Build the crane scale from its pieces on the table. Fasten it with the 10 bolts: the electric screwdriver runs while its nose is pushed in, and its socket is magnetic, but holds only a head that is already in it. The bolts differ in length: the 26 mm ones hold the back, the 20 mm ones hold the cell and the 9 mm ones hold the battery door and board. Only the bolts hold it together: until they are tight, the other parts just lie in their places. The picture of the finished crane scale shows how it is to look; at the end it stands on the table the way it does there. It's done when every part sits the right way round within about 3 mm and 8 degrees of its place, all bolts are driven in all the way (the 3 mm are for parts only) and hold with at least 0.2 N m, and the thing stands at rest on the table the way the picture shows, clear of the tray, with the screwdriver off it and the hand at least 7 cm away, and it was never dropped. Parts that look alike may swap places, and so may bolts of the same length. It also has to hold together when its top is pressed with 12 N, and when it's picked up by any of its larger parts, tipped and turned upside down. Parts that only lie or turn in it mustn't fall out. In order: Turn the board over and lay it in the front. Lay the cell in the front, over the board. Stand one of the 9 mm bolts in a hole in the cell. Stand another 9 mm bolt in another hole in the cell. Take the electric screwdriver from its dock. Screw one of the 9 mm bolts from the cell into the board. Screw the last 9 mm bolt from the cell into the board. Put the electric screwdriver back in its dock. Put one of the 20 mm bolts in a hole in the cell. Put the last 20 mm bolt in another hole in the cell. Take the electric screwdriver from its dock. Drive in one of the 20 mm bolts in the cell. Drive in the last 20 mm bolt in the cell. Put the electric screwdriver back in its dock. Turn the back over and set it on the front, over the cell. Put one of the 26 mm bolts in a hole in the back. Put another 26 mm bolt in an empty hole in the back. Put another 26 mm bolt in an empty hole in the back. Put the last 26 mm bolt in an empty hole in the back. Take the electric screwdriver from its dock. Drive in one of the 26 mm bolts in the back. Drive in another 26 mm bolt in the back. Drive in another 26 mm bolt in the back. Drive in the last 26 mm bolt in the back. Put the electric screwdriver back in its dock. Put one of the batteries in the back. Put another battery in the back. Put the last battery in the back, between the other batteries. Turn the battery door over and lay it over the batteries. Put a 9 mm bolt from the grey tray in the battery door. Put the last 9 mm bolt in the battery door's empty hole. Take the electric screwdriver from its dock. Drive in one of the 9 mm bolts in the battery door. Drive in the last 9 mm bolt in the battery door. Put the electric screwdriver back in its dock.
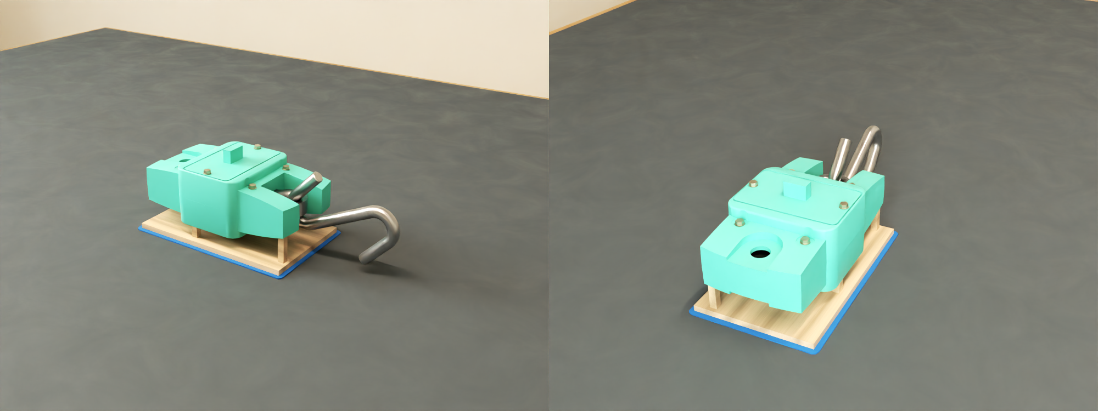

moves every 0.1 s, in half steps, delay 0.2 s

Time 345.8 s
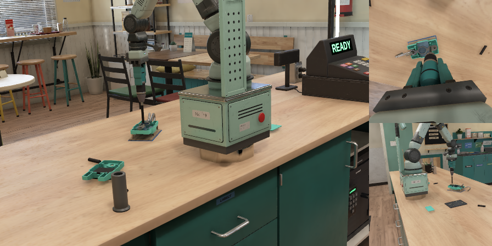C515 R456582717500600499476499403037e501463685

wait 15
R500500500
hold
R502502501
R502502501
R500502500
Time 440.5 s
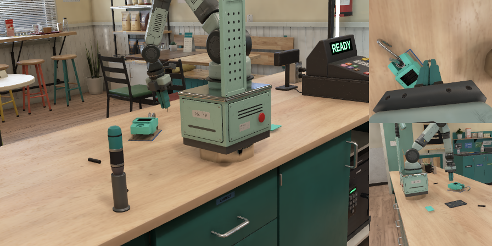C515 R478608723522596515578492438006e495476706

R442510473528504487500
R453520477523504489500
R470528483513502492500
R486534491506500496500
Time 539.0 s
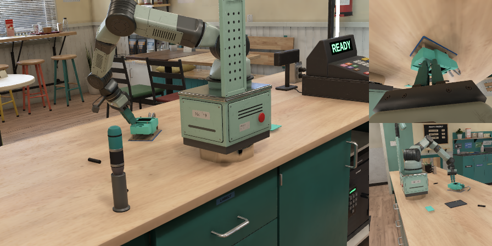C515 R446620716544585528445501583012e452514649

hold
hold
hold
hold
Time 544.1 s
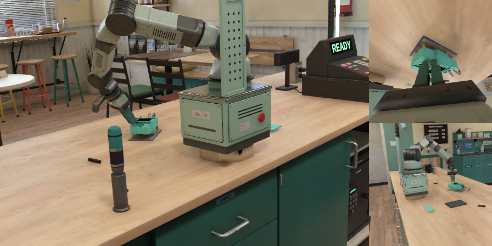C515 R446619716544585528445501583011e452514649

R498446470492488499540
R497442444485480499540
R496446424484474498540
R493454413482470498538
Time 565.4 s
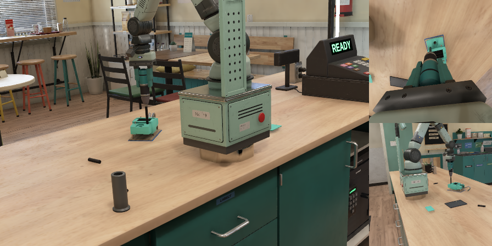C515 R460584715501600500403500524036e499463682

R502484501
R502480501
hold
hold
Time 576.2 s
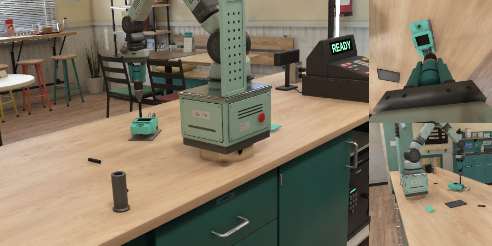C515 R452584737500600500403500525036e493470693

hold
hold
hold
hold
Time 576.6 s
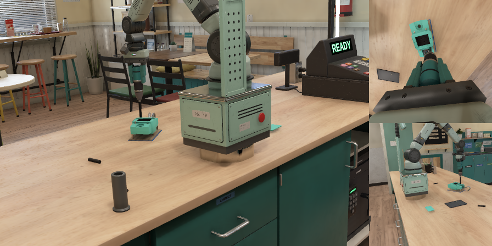C515 R452584737500600500403500524036e492470693

hold
hold
R500508500
hold
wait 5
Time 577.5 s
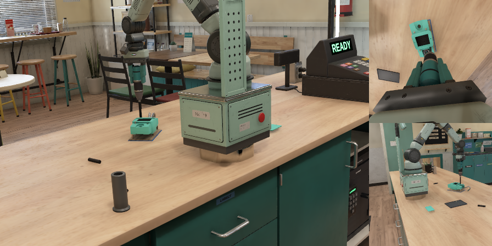C515 R452584737500600500403500524036e492470693

R501506498
R501494498
R502482501
R502486501
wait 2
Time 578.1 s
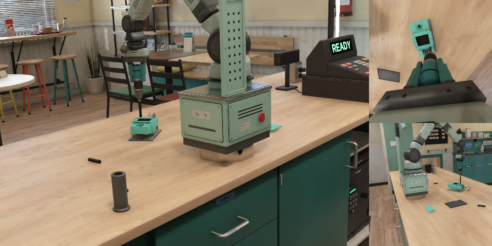C515 R452583737500600500403500524036e493470692

hold
hold
R500496500
hold
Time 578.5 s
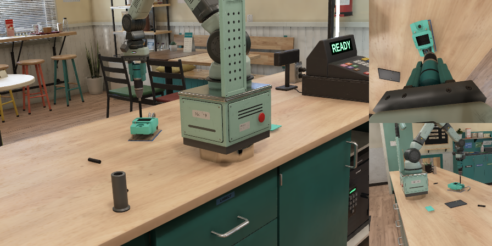C515 R452582737500600500403500525036e494469692

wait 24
R500496500
R500488500
R503480499
R517476495
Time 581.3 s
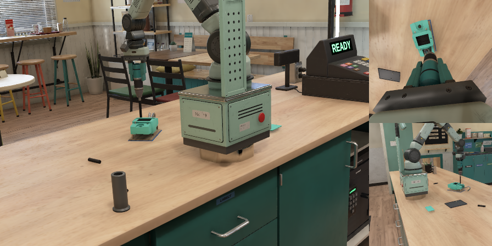C515 R452582737500600500403500525036e494469692

R535480491
R546488491
R546496491
R537504492
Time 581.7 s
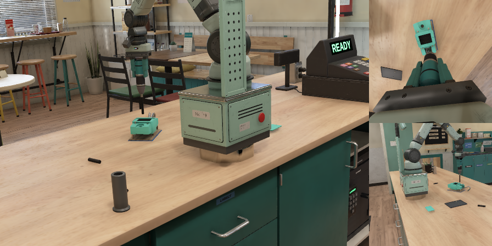C515 R456578736500600500403500524036e497466690

R525508494
R514510497
R504508499
hold
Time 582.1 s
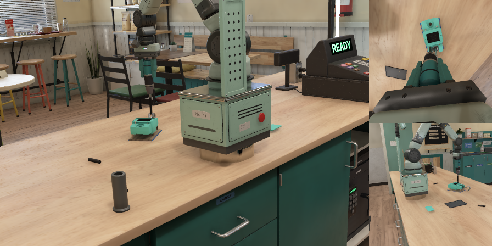C515 R463578735500600500403500524036e501464689

hold
hold
hold
hold
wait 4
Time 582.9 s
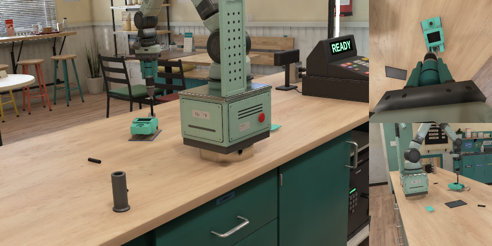C515 R464580735500600500403500525036e501464689

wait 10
R498500499
R498502499
R497502501
R498500499
hold
R501498496
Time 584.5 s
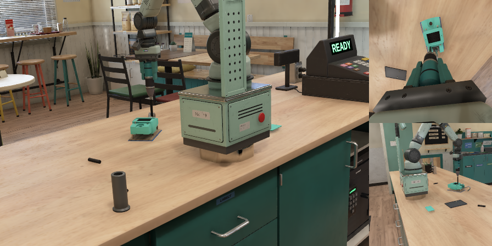C515 R464581735500600500403500525036e501464690

R503498497
R503500499
R502498501
R501498503
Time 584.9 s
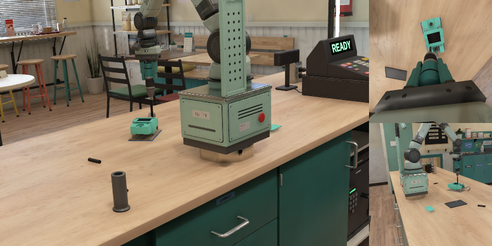C515 R464581734500600500403500524036e501464690

R499500502
R497500501
R496500501
hold
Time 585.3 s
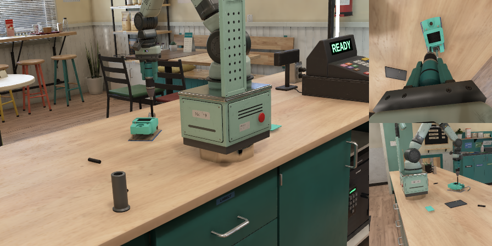C515 R464581735500600500403500525036e501464690

R499500497
R501502498
R502502501
R502502501
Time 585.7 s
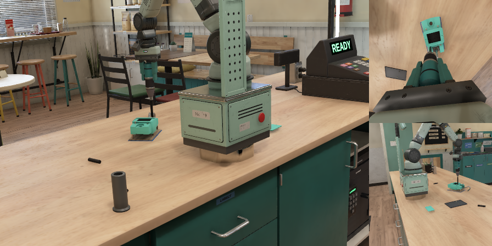C515 R464581735501600500403500524036e500465690

R500504500
R500506500499500502500
R500506500
hold
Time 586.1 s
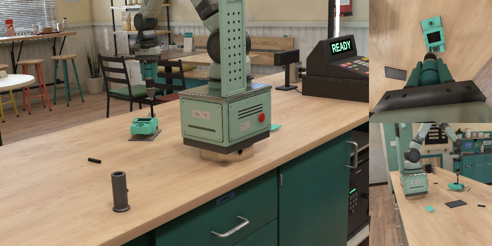C515 R464582735500600500403500524036e500465690

hold
R500506500
hold
hold
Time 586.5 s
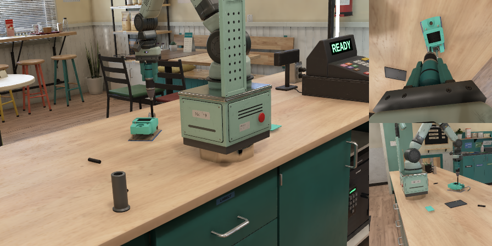C515 R464582735500600500403500525036e500465690

hold
hold
R498506499
hold
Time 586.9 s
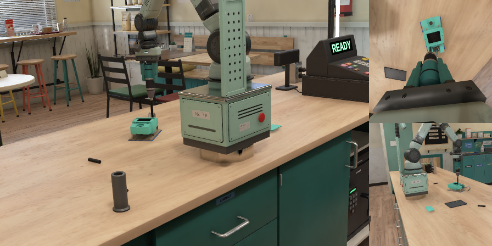C515 R464582735500600500403500525036e500465691

hold
hold
hold
R499506497
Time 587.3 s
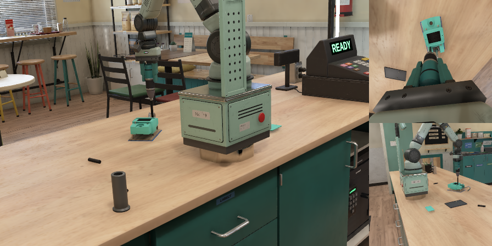C515 R464583735500600500403500524036e500465691

hold
hold
R500504500
hold
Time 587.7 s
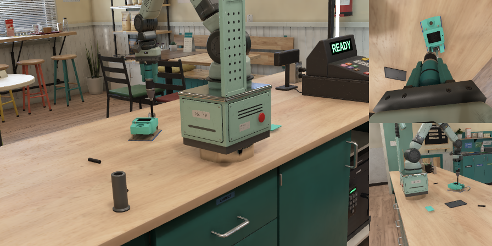C515 R464583735500600500403500525036e500465690

hold
hold
hold
hold
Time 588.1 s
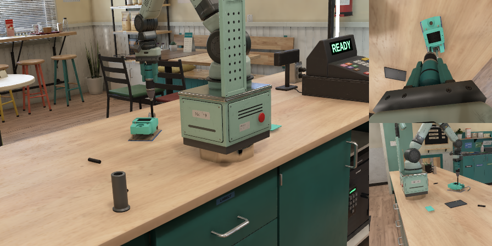C515 R464583735500600500403500525036e500465691

R498506499
hold
hold
hold
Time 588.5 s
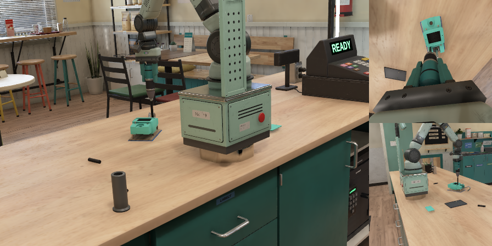C515 R464583735500600500403500525036e500465691

R501506498
hold
hold
hold
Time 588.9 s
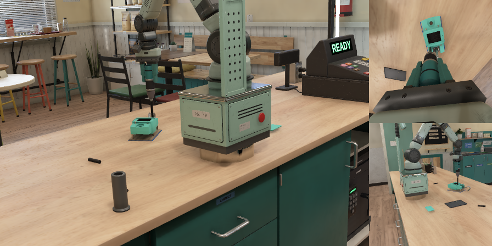C515 R464583735500600500403500524036e500465691

hold
hold
R498506499
hold
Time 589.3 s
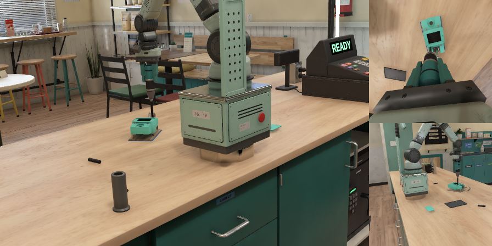C515 R464583735500600500403500524036e500465691

hold
R500506500
hold
hold
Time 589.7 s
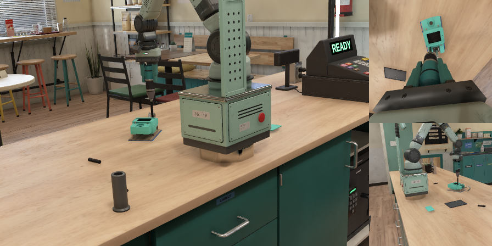C515 R464583735500600500403500525036e499465691

hold
hold
hold
R498506499
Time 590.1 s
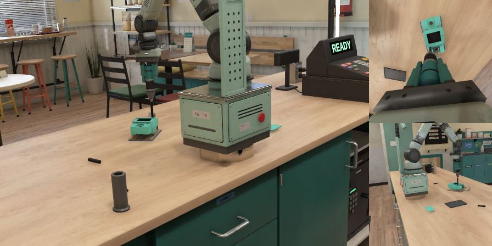C515 R464584735500600500403500525036e499466691

hold
hold
R499506497
hold
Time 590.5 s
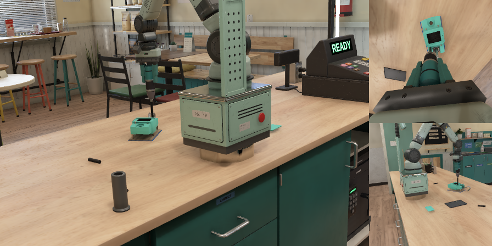C515 R464584735500600500403500525036e499466691

R501506498
hold
hold
hold
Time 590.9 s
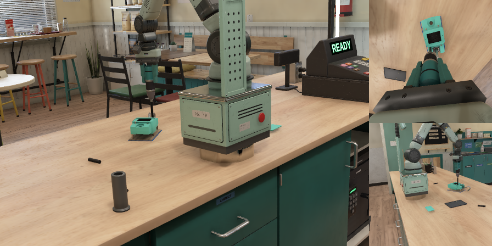C515 R464584735500600500403500524036e499466691

R500506500
hold
hold
R499506497
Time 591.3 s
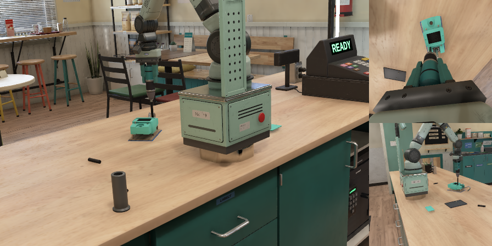C515 R464584735500600500403500524036e499466691

hold
hold
hold
hold
hold
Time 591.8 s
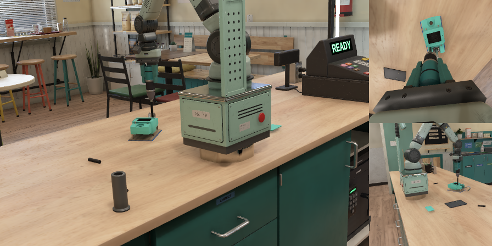C515 R464584735500600500403500525036e499466691

hold
hold
R498496499
R499482497
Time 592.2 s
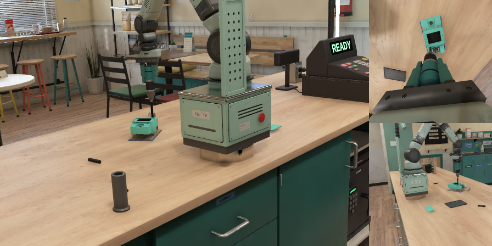C515 R464584735500600500403500525036e499466691

R499482497
hold
R500494500
hold
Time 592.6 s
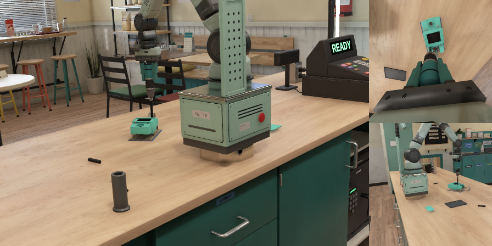C515 R464582734499600500403499524036e500465690

hold
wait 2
R500496500
R502486501
R499476497
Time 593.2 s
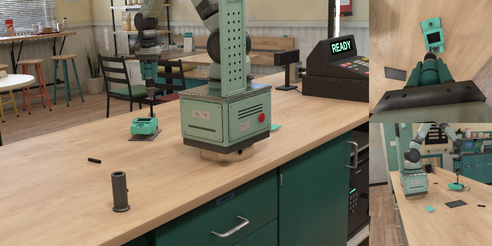C515 R464581734499600500403500525036e501464690

R483472483
R465474466
R451484453
R449496447
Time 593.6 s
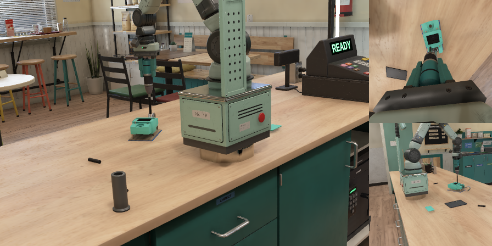C515 R463578733499600500403499525036e502463688

R453504449
R461506460
R470508472500500500500
R478512479
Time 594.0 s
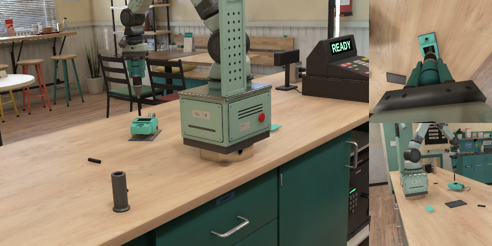C515 R452577721500600500403500525036e499463683

R489512490
R499508497
R500504500
hold
